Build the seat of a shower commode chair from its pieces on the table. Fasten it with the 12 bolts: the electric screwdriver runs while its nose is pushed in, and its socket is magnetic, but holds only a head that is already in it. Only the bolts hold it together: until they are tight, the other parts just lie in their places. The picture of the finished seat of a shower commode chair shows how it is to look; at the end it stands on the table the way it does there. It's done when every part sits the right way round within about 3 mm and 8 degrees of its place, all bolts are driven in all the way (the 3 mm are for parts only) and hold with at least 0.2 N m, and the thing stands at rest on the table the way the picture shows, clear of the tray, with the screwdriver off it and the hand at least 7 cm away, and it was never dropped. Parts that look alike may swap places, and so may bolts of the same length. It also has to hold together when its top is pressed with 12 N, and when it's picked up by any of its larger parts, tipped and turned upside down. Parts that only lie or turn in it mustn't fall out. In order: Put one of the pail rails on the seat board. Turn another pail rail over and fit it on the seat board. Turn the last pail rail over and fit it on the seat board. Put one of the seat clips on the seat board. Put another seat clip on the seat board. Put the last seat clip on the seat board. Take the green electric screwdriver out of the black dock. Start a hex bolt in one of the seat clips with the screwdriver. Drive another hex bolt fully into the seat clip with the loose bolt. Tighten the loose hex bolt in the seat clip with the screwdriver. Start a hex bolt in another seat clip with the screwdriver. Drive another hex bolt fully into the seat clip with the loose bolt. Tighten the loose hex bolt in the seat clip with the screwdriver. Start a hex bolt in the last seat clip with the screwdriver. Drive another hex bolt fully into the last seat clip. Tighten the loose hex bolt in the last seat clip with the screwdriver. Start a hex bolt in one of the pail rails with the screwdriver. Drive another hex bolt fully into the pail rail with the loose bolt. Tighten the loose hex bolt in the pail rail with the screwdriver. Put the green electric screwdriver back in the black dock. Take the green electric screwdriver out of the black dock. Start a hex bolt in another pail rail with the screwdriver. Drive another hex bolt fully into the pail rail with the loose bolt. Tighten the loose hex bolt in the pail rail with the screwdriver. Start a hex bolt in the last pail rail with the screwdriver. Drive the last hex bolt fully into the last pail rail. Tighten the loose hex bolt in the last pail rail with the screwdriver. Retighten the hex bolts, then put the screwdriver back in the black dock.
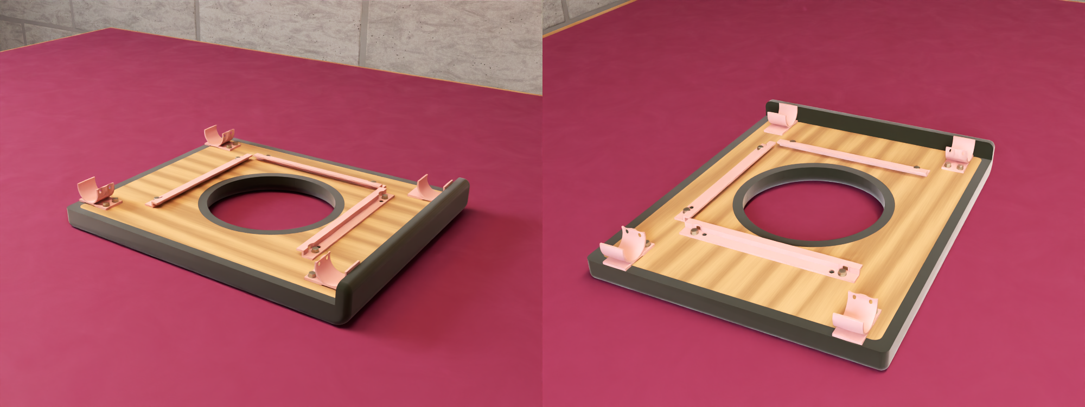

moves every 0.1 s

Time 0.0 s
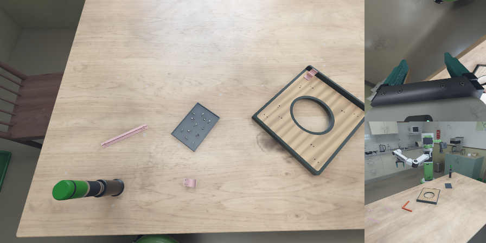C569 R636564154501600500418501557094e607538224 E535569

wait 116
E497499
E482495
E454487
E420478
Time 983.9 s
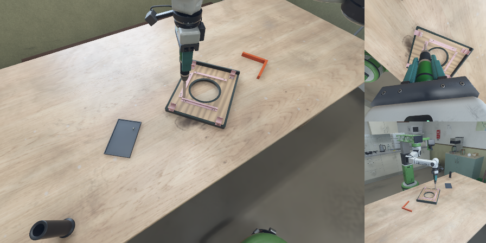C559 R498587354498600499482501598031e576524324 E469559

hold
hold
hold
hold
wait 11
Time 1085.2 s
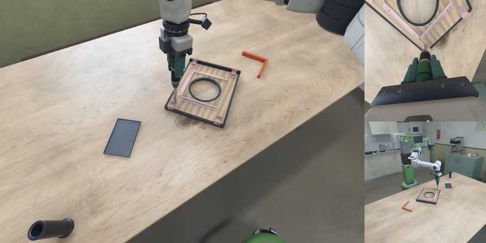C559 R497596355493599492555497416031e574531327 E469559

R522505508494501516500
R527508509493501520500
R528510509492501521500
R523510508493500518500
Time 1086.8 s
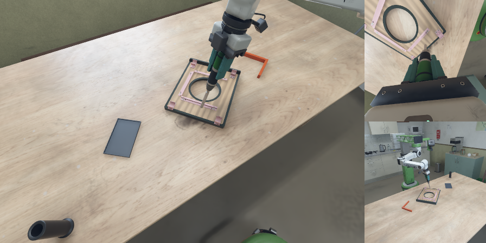C559 R528590345484598489554500416031e609533312 E469559

R525493479504499488500
R521494482503499489500
R515495487502500492500
R509499492501500495500
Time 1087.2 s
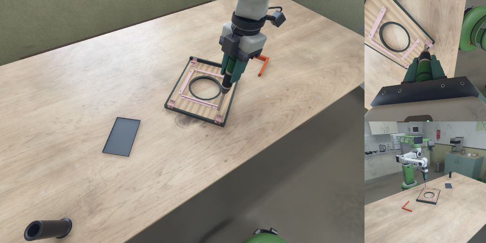C559 R535584339498600494555496416031e611521311 E469559

R504499496501500498500
R501498499
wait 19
R500499499
R500500499
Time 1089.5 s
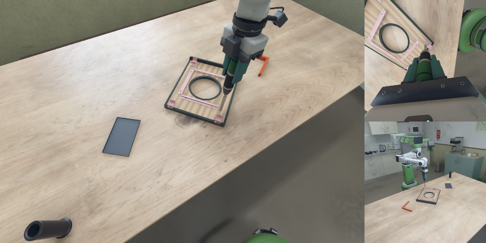C559 R536584339499600494555496416031e612520311 E469559

R500502500
R500503500
R500503500
R500504500
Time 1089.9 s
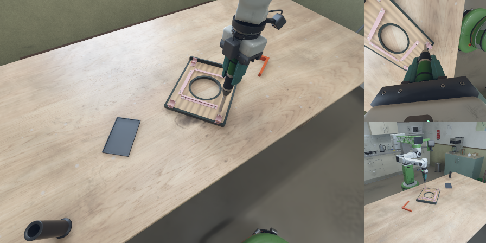C559 R536585339499600494555496416031e612521311 E469559

R500505500
R500504500
R499503499
R499503499
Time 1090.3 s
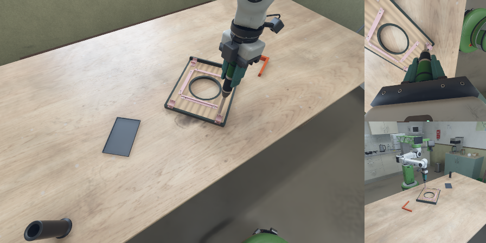C559 R536587339499600494555496416031e611522311 E469559

R500502499
R500501499
hold
R499501498
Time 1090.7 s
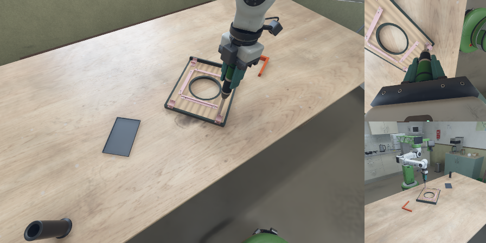C559 R535588339499600494555496416031e611523311 E469559

R500502499
R500503500
R500503500
R500502500
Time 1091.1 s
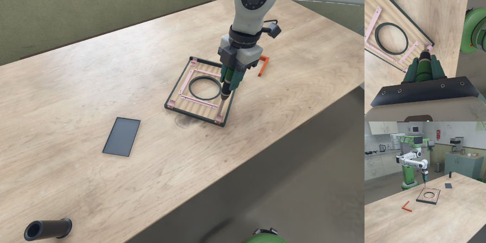C559 R535590338499600494555496416031e611524311 E469559

R500502500
R501502500
R500503500
R500505500
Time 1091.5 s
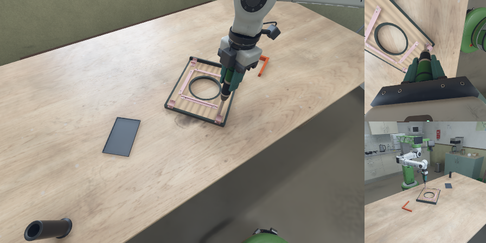C559 R535591339499600494555496416031e611524311 E469559

R500505500
R500505500
R500505500
hold
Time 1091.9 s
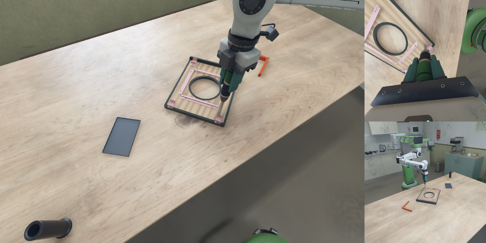C559 R535592339500600494556495417031e611525312 E469559

hold
hold
hold
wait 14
R501501500
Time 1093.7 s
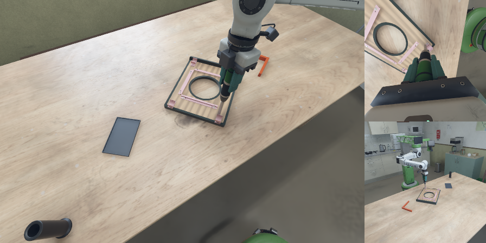C559 R535592339499600494555495416031e611525312 E469559

R502499501500500501500
R507499502499500504500
R512501504498500508500
R520504505496501514500
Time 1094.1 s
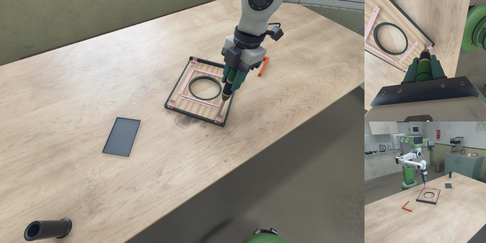C559 R538591339493599492555497417031e615527308 E469559

R525506506495501518500
R528508507494501520500
R525508507494501519500
R519508506495500515500
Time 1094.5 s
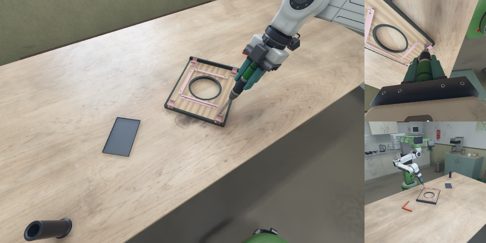C559 R548594342465592484553506415031e627541294 E469559

R512504504497500511500
R506498502499500506500
R502490501
R498485499501500498500
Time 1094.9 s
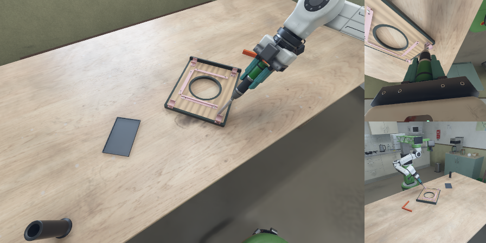C559 R552594344456588482553509415031e629545291 E469559

R495482497502500494500
R487482494504499487500
R480483491506499480500
R476486489507499477500e475458532
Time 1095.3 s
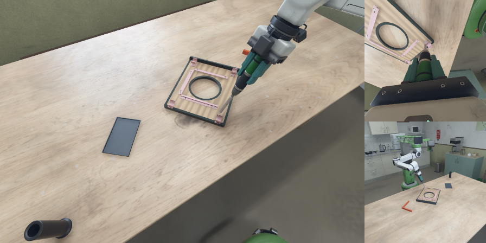C559 R546587341473595487554504416031e626532297 E469559

R477489489507500478500
R482493492505500484500
R489496495503500490500
R495496499501500495500
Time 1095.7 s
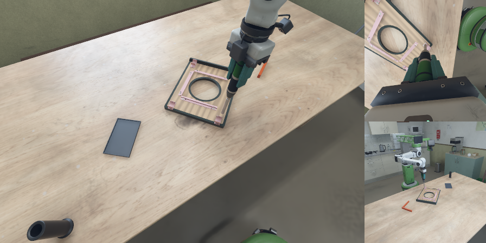C559 R540588337497600494554497416031e616524307 E469559

hold
R500499500
hold
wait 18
R500500499
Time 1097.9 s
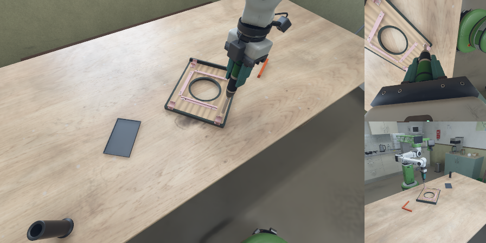C559 R540588337499600494554496416031e615524308 E469559

R500501499
R499502500
R499503500
R500504500
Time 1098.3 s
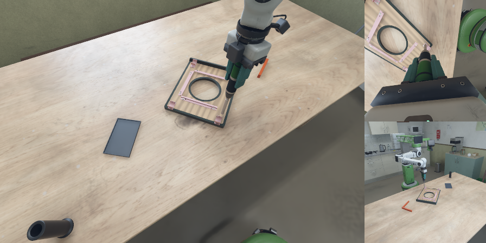C559 R540589337499600494554496416031e615524308 E469559

R500504500
R500504500
R500504500
R500504500
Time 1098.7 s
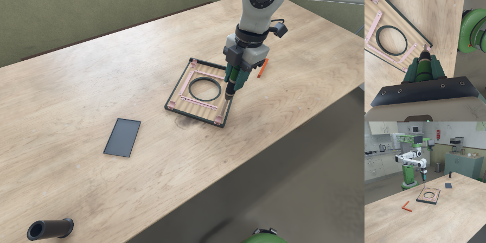C559 R540591337499600494554496416031e615526308 E469559

R500503500
hold
R500501499
R499501499
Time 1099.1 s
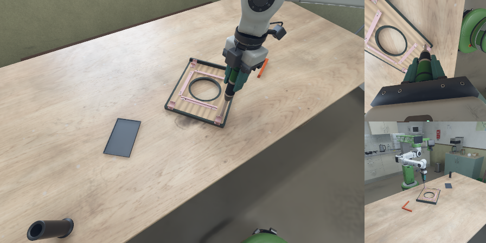C559 R540593337499600494554496416031e615526308 E469559

R499502499
R500502499
R501502499
R500501499
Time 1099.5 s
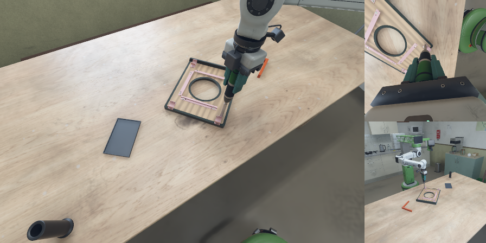C559 R540594337499600494554496416031e615527308 E469559

R500501499
R500502499
R500502500
R500504500
